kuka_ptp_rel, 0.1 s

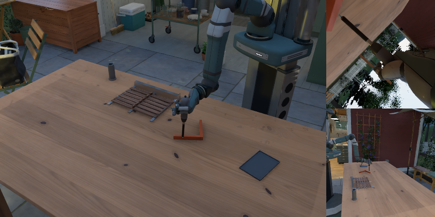R joints -15 62 112 -80 -91, 674 129 181, 93 -38 -4, 37 93 -6, 0, tips 35 64 102, 20 38 67, 5 36 68. Torso joints 711. Base. Camera 1239 1015 880, -43 -71 -55, -85 52 -1

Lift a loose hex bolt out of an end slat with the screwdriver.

PTP_REL {A1 0.16, A2 -0.10, A3 0.33, A4 -0.23, A5 -0.01}
